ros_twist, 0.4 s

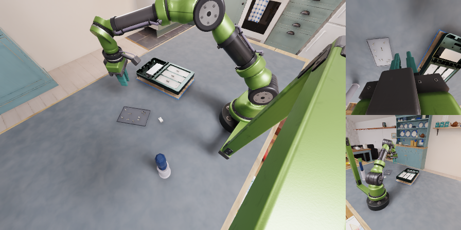R 490 265 140, 9 -4 -100, 61 -79 9, 19. Camera 27 448 533, 36 -41 -84, -75 -67 0

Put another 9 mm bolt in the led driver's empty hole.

twist: {linear: {x: -0.064, y: 0.153, z: -0.098}, angular: {x: 0.19, y: -0.36, z: -1.05}}
gripper: {position: 0.016}
